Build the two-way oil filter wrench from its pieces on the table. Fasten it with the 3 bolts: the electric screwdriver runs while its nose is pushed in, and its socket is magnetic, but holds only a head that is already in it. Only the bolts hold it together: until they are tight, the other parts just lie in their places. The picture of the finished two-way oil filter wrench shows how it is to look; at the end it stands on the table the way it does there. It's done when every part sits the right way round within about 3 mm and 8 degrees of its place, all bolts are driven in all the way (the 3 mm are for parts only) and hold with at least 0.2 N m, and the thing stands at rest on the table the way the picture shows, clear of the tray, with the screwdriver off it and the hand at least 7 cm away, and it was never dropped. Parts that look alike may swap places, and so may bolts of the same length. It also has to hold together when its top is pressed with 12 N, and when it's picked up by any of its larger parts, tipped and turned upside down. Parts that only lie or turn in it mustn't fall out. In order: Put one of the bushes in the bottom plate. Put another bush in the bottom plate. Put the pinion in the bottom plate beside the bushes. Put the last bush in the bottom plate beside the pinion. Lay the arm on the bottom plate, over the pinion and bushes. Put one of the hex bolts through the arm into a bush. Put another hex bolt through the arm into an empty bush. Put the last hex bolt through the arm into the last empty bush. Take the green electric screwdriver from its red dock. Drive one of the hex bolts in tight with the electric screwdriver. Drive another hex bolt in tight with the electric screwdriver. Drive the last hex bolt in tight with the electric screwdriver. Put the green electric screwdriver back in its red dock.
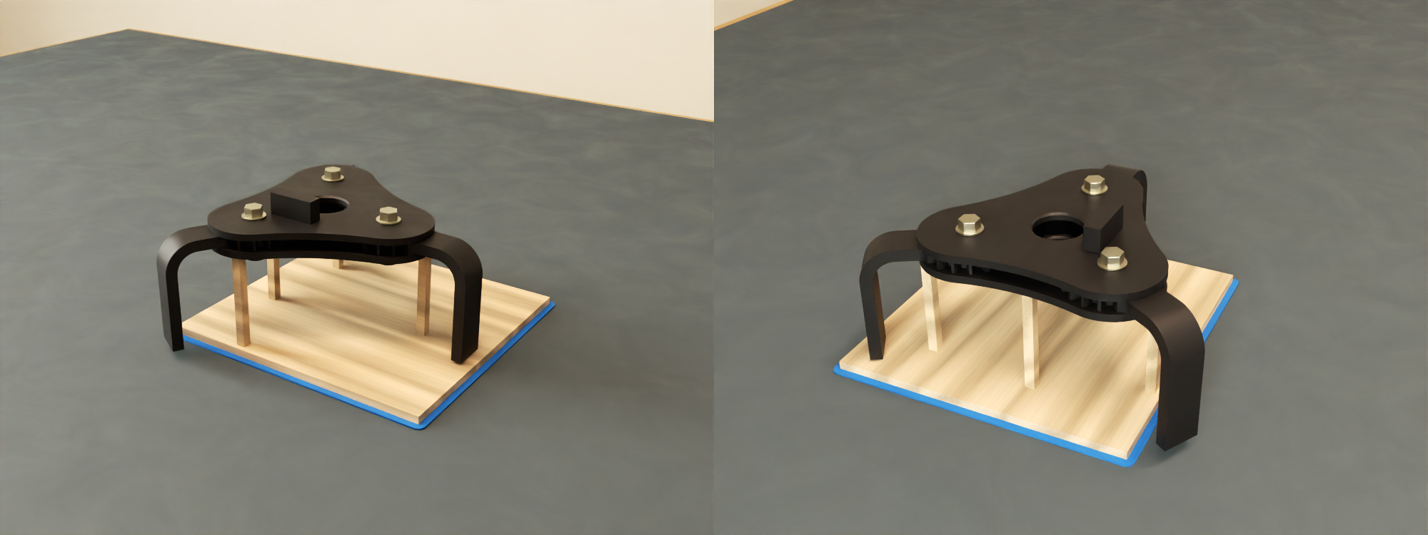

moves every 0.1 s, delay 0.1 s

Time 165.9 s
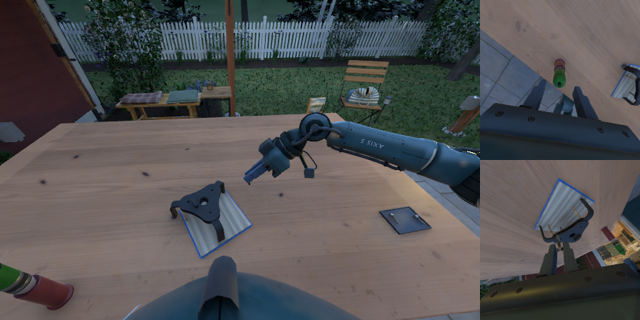C541 R500588332431572498483481403013e606552295 L393568273499600500584500554052e365545211 E495541

R455508505515489506500
R470514504510493504500
R486518502506497502500
R497513501502499501500
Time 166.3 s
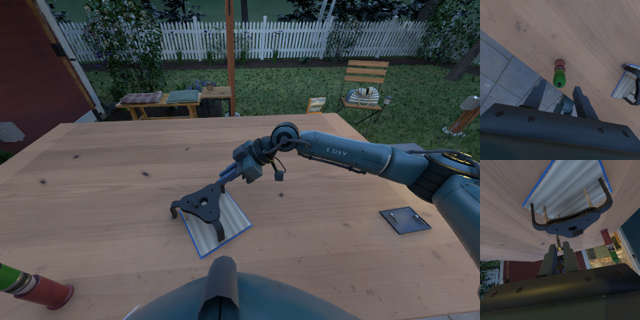C541 R483594334426567501498499400013e593560302 L393569273499600500584500554052e366545211 E495541

hold
hold
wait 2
R500500500
hold
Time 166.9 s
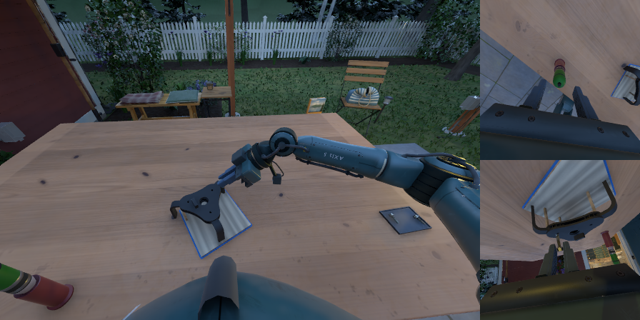C541 R483595334425567501498500400013e593560302 L393569273499600500584500554052e365545211 E495541

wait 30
R493500501499500500500
R485501501498501500500e486497508
R480503501497501500500
R480504502497501500500
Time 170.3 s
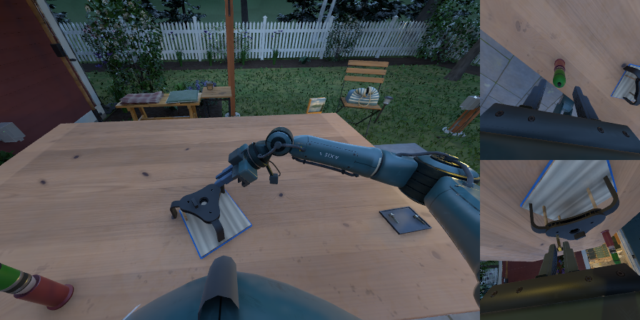C541 R480595334425567500498498400013e591560304 L393569273499600500584500554052e365545211 E495541

R486507501
R494509501499500500500
R500508500
R501505500
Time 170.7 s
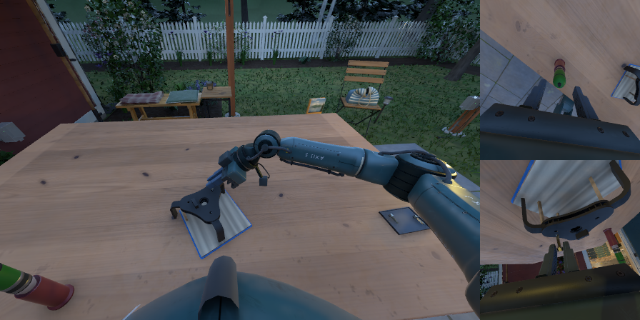C541 R474598335426567499497495400013e585562306 L393569273499600500584500554052e366545211 E495541

R500503500
R500502500
R499502499
hold
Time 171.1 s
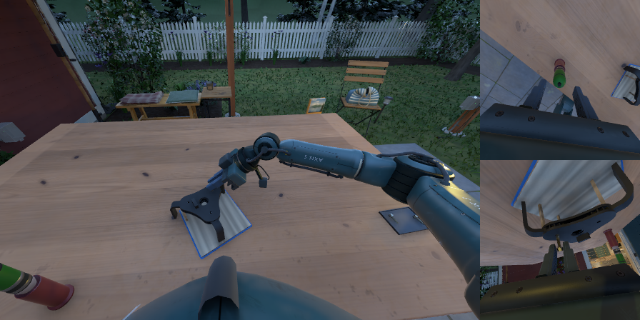C541 R475600335425567498497495400013e585562306 L393569273499600500584500554052e366545211 E495541

R499502499
R498502499
R499501500500500504500
R501500500500500510500
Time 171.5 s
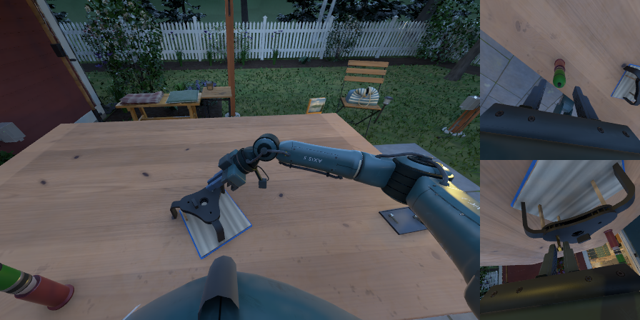C541 R474600335426567499497495400013e585563306 L393569273499600500584500554052e365545211 E495541

R503500500500500514500
R503500500500500514500
R502499500500500510500
hold
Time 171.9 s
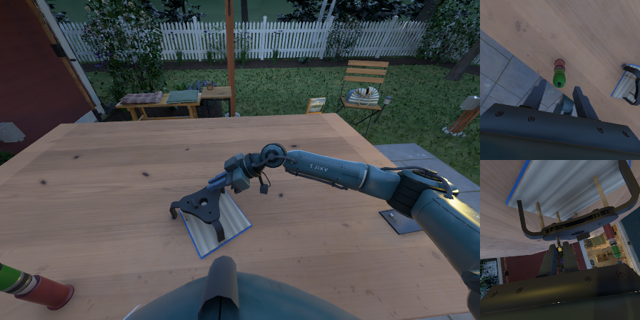C541 R475600335415553499498495400013e589570301 L393569273499600500584500554052e365545211 E495541

hold
R500500500
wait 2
R500501500
R500502500
R500504500
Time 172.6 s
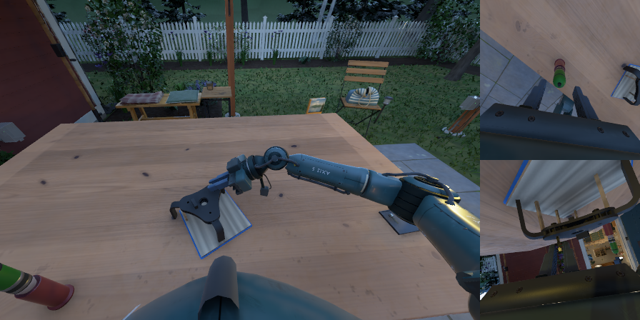C541 R475600335413550499499494400013e590572300 L393569273499600500584500554052e366545211 E495541

R499504500
R499504500
R500504500
R500504500
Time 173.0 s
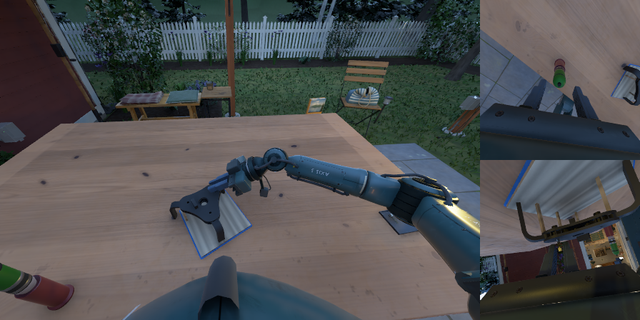C541 R475602335413550499499495400013e589572299 L393569273499600500584500554052e365545211 E495541

hold
R500501500
hold
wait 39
R500500500500500500515
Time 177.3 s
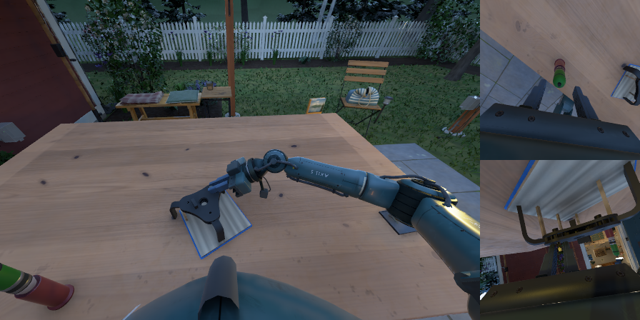C541 R475603335413550499499494400013e589573299 L393569273499600500584500554052e366545211 E495541

R500500500500500500508
hold
hold
R501497500
